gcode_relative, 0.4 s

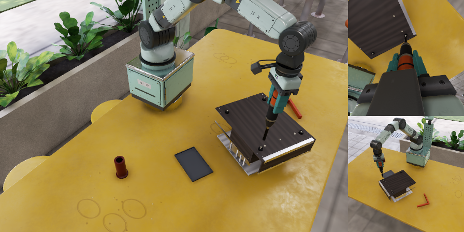R 561 -163 350, 0 0 -100, 68 -74 0, 34. Camera 673 -879 911, -42 60 -68, 82 57 0

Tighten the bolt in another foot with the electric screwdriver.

G91 G1 X-0.7 Y-0.6 Z-5.1 A0.0 B0.0 C0.0 S0.0
